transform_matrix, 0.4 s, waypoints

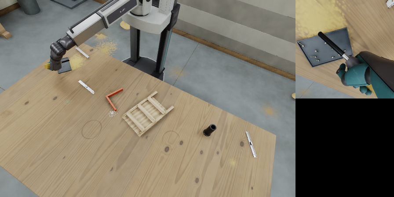R 718 -336 68, 9 -92 -38, 22 39 -89, 0, tips 36 65 102, 19 32 73, 5 29 74, -9 26 68, -20 27 68. Base. Camera 1124 621 943, -50 -21 -84, -49 87 7
matrix: -0.971 0.222 0.085 0.718 0.009 0.392 -0.920 -0.336 -0.238 -0.893 -0.383 0.068; gripper: 0.000; thumb: 0.036 0.065 0.102; index: 0.019 0.032 0.073; middle: 0.005 0.029 0.074; ring: -0.009 0.026 0.068; little: -0.020 0.027 0.068
base: 0.000 0.000 0.000

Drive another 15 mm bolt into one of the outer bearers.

matrix: -0.979 0.196 0.052 0.719 0.026 0.377 -0.926 -0.387 -0.201 -0.905 -0.374 0.044; thumb: 0.034 0.068 0.100; index: 0.019 0.031 0.067; ring: -0.008 0.027 0.058; little: -0.017 0.027 0.053
